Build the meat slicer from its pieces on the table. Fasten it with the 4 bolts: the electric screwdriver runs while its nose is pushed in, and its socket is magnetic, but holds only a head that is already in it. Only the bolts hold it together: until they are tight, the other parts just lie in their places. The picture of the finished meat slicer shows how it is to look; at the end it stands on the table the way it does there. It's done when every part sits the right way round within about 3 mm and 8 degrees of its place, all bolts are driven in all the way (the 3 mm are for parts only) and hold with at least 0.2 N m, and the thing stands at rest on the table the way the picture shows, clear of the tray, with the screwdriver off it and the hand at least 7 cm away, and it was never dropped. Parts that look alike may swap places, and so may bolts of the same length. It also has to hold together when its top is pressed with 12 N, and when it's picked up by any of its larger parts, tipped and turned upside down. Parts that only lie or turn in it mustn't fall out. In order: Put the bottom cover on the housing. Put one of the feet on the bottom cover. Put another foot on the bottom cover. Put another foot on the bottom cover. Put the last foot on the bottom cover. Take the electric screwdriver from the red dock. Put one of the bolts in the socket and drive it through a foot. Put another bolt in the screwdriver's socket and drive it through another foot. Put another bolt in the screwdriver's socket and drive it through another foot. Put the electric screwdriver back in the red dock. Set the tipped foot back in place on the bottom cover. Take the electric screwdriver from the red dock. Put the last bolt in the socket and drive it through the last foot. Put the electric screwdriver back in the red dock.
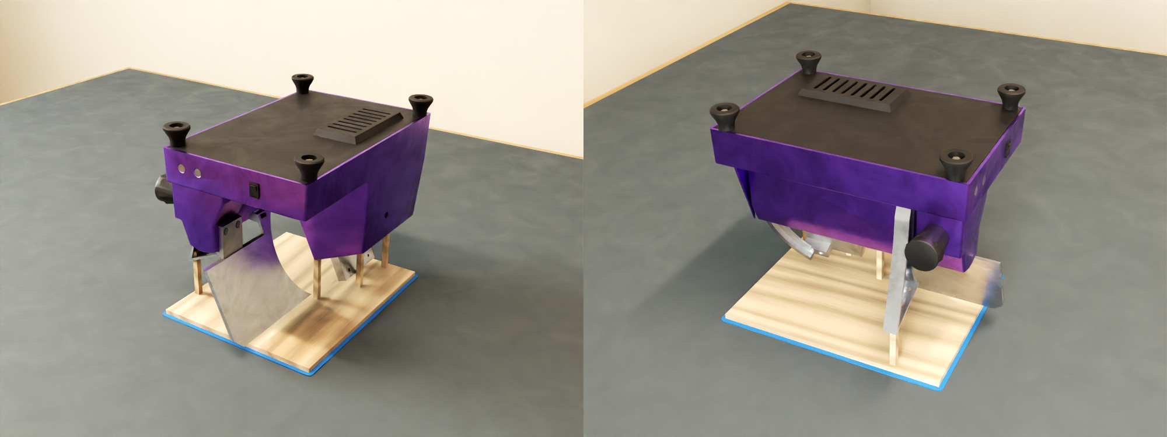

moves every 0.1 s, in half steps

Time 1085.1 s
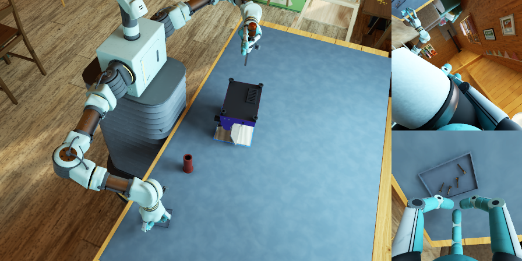C552 R462808377500600500548500412013t500485632i513507632m487507632e397728396 L553707514483500402598500483021t500481641i514487656m485492655e534712637

R503506508500498500500 Lt500475477i497518497
R507516513500496500500t500501500i499500500m501499500 Li498517497
R512528519500494500500t500503499i496498498m504498498 Lt500476479
R514536525500492500500t500504498i494497497m505497497 Lt500477479i498517497
R514538525500492498500t500500501i500500501m500500501 Li497517497
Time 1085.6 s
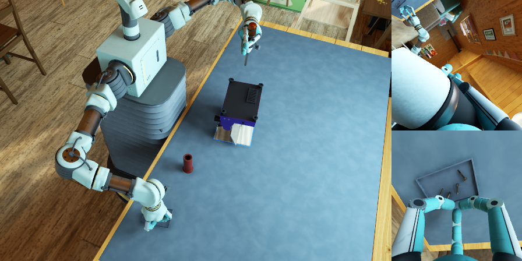C552 R464812380500600500551500414007t500488631i510506631m490506631e399729395 L553707514483500402598500483019t500482642i513487656m485492655e534712637

R512534521t500499501 Lt500475478
R507526511 Lt500476479m500516497
R505518506500498500500
R500512502
R498508502 Li497518497m500516497
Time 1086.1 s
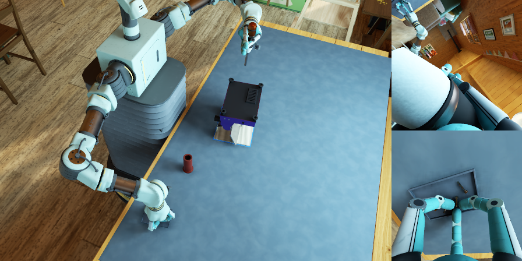C552 R466818382500600500553500415010t500487632i512507633m489506632e402729395 L553707514483500402598500483019t500483642i514487656m485492655e534712637

R498506502
Li496518496
Rm498502502
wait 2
Rm497503503
Li500516497
Rm497503504 Lt501473477m499516497
Rt500501500i499500500
Ri498499499m499501502 Li499516497
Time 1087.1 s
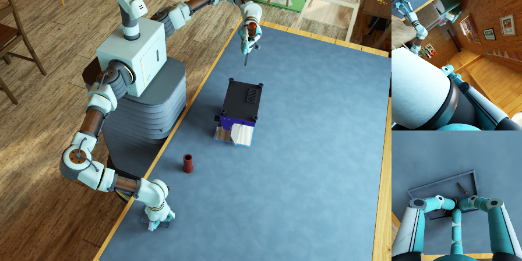C552 R466818382500600500553500415009t500487632i511507633m489506631e403729395 L553707514483499402598500483015t500485644i511490654m485492655e534712637

Rt500503498i495497497m503499499 Lt501472476i498516497
Rt500505497i493496495m506497497
Rt500505497i494496496 Lt501471475
Lt501473476i499515498
Rt500501500i498499499m501500501 Lt501473476i500514498
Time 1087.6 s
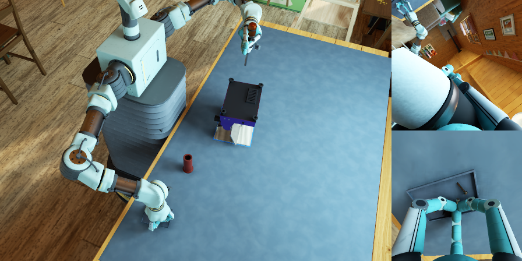C552 R466818382500600500553500415000t500491630i507504630m493503629e403730395 L553707514483500402598500483015t500486644i512489655m485492655e534712637

Lt501471475i500514498
Ri498499499 Li501514498
Rt500501500 Lt501471474i501514499m498515498
Lt501471474
hold
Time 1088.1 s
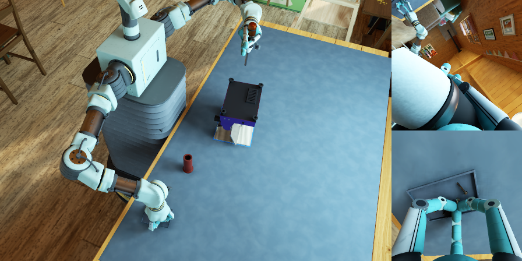C552 R466818382500600500553500415000t500491631i507504631m493503629e403730395 L553707514483499402598500483024t500480641i517486657m483491656e534712637

Li499515498m500517497
hold
Li496517497
Lm501517497
Li495518497m502518496
Lt501470473i494519496
Li493519496
Lt501470472i493519495m501517497
Li494519495
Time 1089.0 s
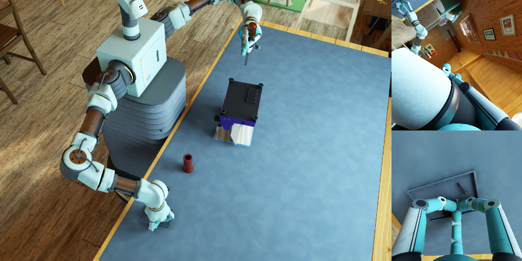C552 R466818382500600500553500415000t500491631i507504631m493503629e403730395 L553707514483499402598500483022t500482642i515485656m484492656e534712637

Li495518495
Li494519495m503518496
Lt501474475i496518495
Li498517495
Lt501475476i501515496m501517496
Lt501474476i502515498m501517496
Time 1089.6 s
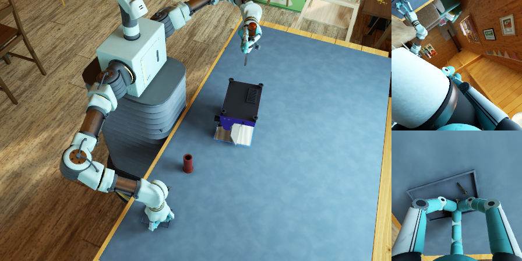C552 R466818382500600500553500415000t500491631i507504631m493503629e403730395 L553707514483499402598500483016t500480640i508491652m486493655e534712637

Lt501475476i504513499
Li505513500
Lt501474476m500516497
Lt501476477
Lm499516497
Li502514499m499516497
Lt501477479m498516497
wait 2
Lt501475478i499516498m499516497
hold
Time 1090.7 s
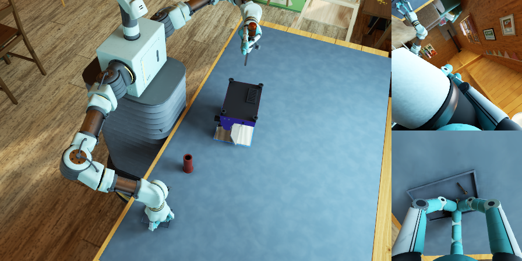C552 R466818382500600500553500415000t500491631i507504631m493503629e403730395 L553707514483499402598500483017t500483642i513488655m486493655e534712637

Li499515498
hold
hold
Lt501472475i498516497
Lm498516498
Lt501472475i498516497
Lm498515498
Lm499516497
Lm499516497
Lt501473476i500515498m500517497
Lm501517497
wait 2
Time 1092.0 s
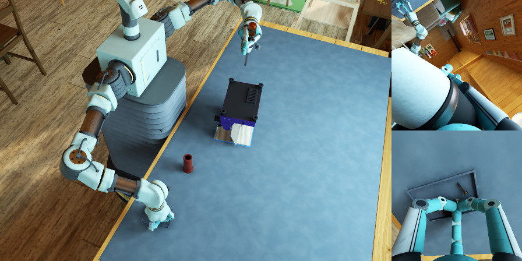C552 R466818382500600500553500415000t500491631i507504631m493503629e403730395 L553707514483499402598500483020t500483642i513488655m484491656e534712637

Lt501472475m503518496
Lt501472475i499515498
Lt501472475m502518496
Lt501471474m502518496
Lt501471474
Lt501471474
Lt501472474m500517497
Li497517497
Lt501471474
Li496517497m501517496
Lt501473475
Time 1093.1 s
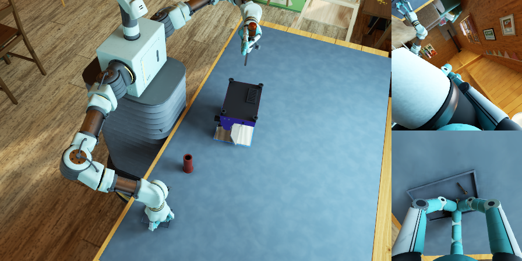C552 R466818382500600500553500415000t500491631i507504631m493503629e403730395 L553707514483499402598500483018t500486644i514487656m485492655e534712637

Lt501470473m502517496
Lt501470473i497517497
Lt501472474i495518496m500517497
Lt501474476
Lt501474476m500516497
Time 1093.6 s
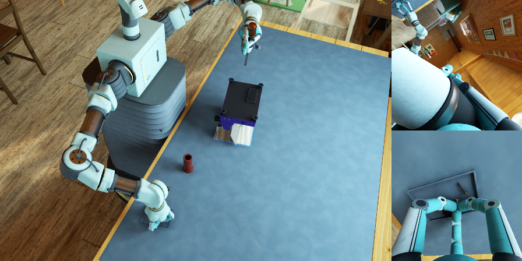C552 R466818382500600500553500415000t500491631i507504631m493503629e403730395 L553707514483499402598500483017t500484643i512488655m485492655e534712637

Lt501471474
Lt501470473i498516497m500517497
Lt501470473i499516497
Lt501471473
Lt501472474
Lt501471473m501517496
Lt501473474
Lt501473474m501517496
Lt501474475
Lt501475476m500517497
Lt501475476m499516498
Lt501475476i501515498m500516497
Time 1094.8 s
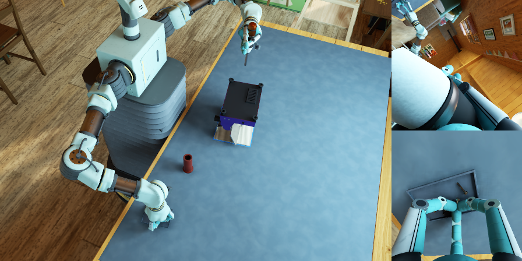C552 R466818382500600500553500415000t500491631i507504631m493503629e403730395 L553707514483499402598500483019t500479639i511489654m486493655e534712637

Lt501475476m500517497
Lt501475477
Lt501476478
Lt501476478
Lt501475477i501515499m503518496
Lt501474477
Lt501474477i501515498m503518495
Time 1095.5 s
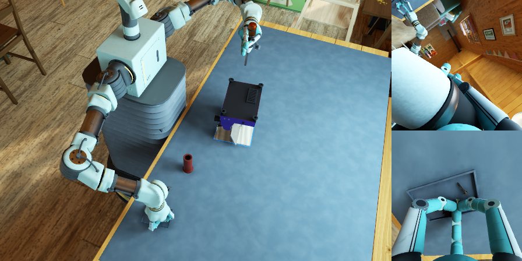C552 R466818382500600500553500415000t500491631i507504631m493503629e403730395 L553707514483499402598500483023t500481641i516486656m484492656e534712637

Lt501474477i500515498m501517496
Lt501471475i497517497
Lt501470475i496518497m500517496
Lt501471475i495519497
Lt501470474i494519496m500516496
Lm500516497
Lt501473475i497517497
Lt501473475i497517496m498515498
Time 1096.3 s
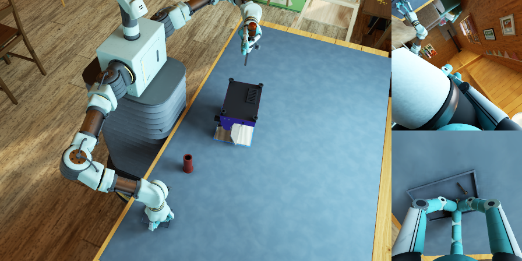C552 R466818382500600500553500415000t500491631i507504631m493503629e403730395 L553707514483499402598500483018t500480640i513487655m488494654e534712637

Lt501474476
Lt501475477m498515498
Lt501474477i499516496m497514498
Lt501474477i499516496m497514498
Li499516497
Lt501471475i499513498
Lt501470474
